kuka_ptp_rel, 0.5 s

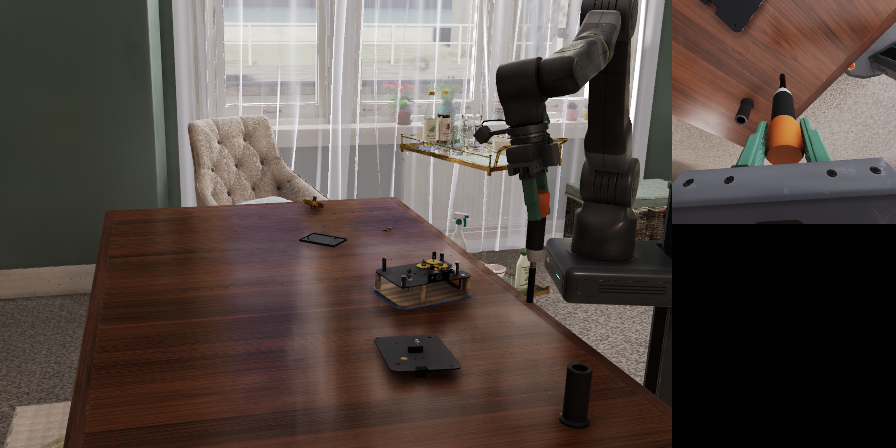R joints -64 36 62 13 82 -88, 319 499 1063, -19 11 -98, -49 -87 0, 37. Torso joints 435. Base. Camera 583 1813 1403, 7 -96 -27, -100 -7 1

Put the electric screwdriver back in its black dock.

PTP_REL {A1 -6.15, A2 10.37, A3 -17.31, A4 -0.29, A5 5.38, A6 7.56}
GRIP(27.0)
